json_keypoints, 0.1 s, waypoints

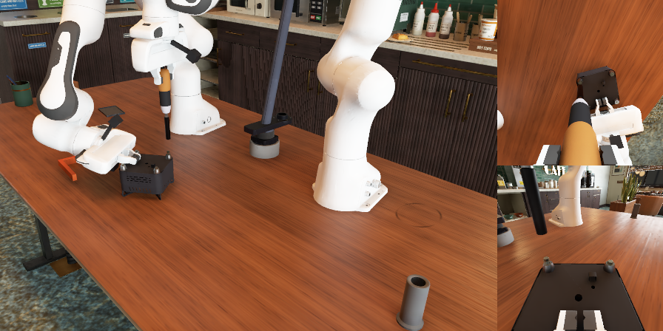R 451 -55 854, -59 77 -25, 79 61 0, 5. L 360 -17 1074, 1 -1 -100, 92 39 0, 34. Camera 975 980 1368, -61 -66 -43, -74 67 1
{"right": {"points": [521.8, -146.4, 884.8, 440.7, -62.3, 854.5, 460.8, -46.7, 854.5]}, "left": {"points": [359.2, -16.0, 1193.5, 385.1, -6.9, 1073.6, 335.1, -28.0, 1073.5]}}

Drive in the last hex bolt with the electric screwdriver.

{"right": {"points": [520.5, -147.3, 879.9, 438.6, -64.1, 848.7, 460.5, -47.2, 848.7]}, "left": {"points": [360.6, -18.4, 1194.6, 383.0, -8.7, 1074.6, 338.3, -28.0, 1074.6]}}
